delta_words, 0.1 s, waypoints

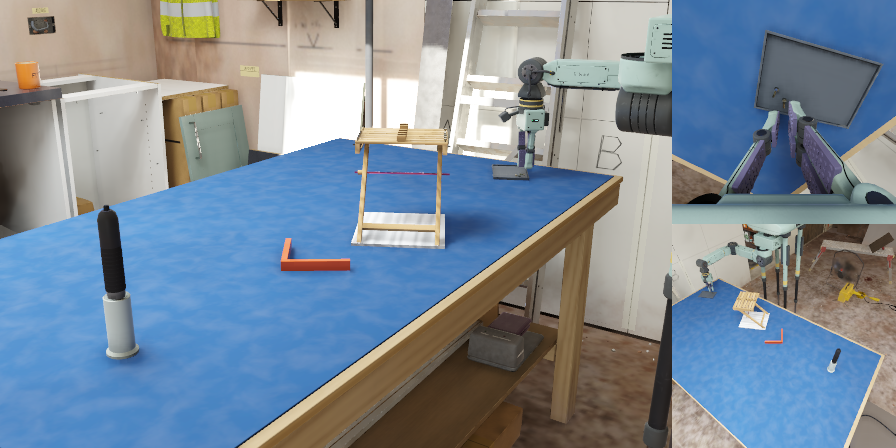R 520 487 1985, 0 100 0, -7 0 100, 11. Base. Camera 529, 0 32 95, 100 1 0

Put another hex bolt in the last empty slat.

R left 1 cw 3 B500500500
